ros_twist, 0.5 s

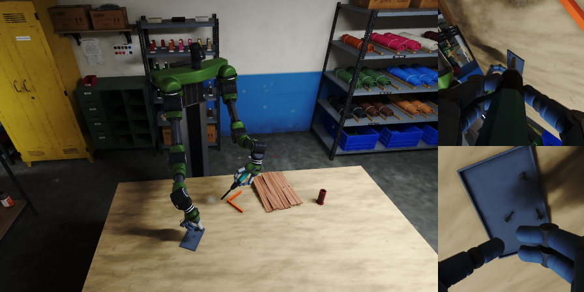R 696 -460 817, 0 0 -100, -92 -38 0, 12, tips 0 -15 129, 12 13 130, -12 14 130. L 676 -135 980, -16 -78 -61, 64 39 -66, 18, tips 0 18 144, 12 -17 146, -12 -17 146. Base. Camera 1522 -848 2000, -68 47 -57, 57 82 -1

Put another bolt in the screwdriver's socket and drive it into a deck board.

right_twist: {linear: {x: 0.008, y: -0.031, z: -0.091}, angular: {x: 0.00, y: 0.00, z: -0.15}}
right_gripper: {position: 0.009}
right_thumb: {thumb_x: 0.000, thumb_y: -0.001, thumb_z: 0.002}
right_index: {index_x: 0.000, index_y: 0.000, index_z: 0.002}
right_middle: {middle_x: 0.000, middle_y: 0.000, middle_z: 0.002}
left_twist: {linear: {x: 0.000, y: 0.000, z: 0.000}, angular: {x: 0.00, y: 0.00, z: 0.00}}
left_gripper: {position: 0.003}
left_thumb: {thumb_x: 0.000, thumb_y: 0.000, thumb_z: 0.000}
left_index: {index_x: 0.000, index_y: 0.000, index_z: 0.000}
left_middle: {middle_x: 0.000, middle_y: 0.000, middle_z: 0.000}
cmd_vel: {linear: {x: 0.000, y: 0.000}, angular: {z: 0.000}}
